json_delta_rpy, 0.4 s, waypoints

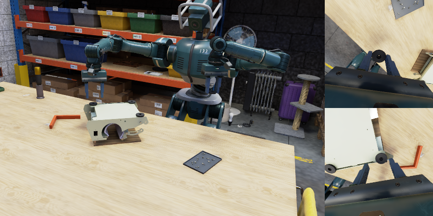R 587 -323 171, 0 0 -100, 68 -73 0, 58. L 409 199 243, -1 0 -100, 61 -79 -1, 38. Base. Camera 1584 458 579, -86 -37 -35, -41 91 6

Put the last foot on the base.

{"right": {"position": {"x": -62.1, "y": 41.2, "z": 25.6}, "rotation": {"roll": -0.3, "pitch": 0.1, "yaw": 25.8}}, "left": {"position": {"x": -0.2, "y": -0.1, "z": 0.1}, "grip": 0.01}, "base": {"forward": 0.0, "left": 0.2, "turn_left": 0.0}}
